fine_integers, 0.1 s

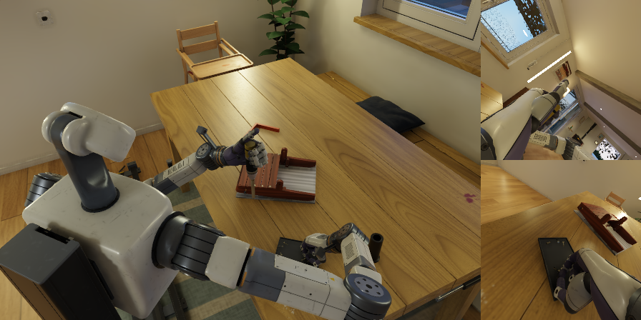R 425 -369 0, -18 11 -98, 54 84 0, 0, tips 18 41 105, 19 54 107, 6 45 63, -10 43 56, -22 42 51. L 393 -200 414, -71 -66 24, -70 65 -30, 0, tips 68 -93 80, 22 -49 87, 5 -44 82, -11 -42 78, -29 -46 75. Base. Camera -293 -539 1037, 68 38 -63, 43 -90 -7
42454,-36936,-23,-8229,-28210,-872,0,1787,4095,10549,1936,5373,10723,637,4474,6309,-1014,4281,5616,-2228,4182,5081,39345,-20000,41401,2982,-13471,8897,0,6836,-9344,7981,2179,-4930,8661,493,-4406,8200,-1115,-4174,7844,-2882,-4568,7467,0,0,0

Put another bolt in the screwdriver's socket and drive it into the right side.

42456,-36937,1377,-8237,-28215,-873,0,1808,4544,10318,2001,4971,10475,636,4495,6336,-1038,4293,5692,-2172,4183,5159,39287,-19985,41474,2983,-13529,8891,0,6469,-9541,8014,2179,-4842,8328,495,-4358,7738,-1138,-4223,7567,-2885,-4546,7367,13,16,-2
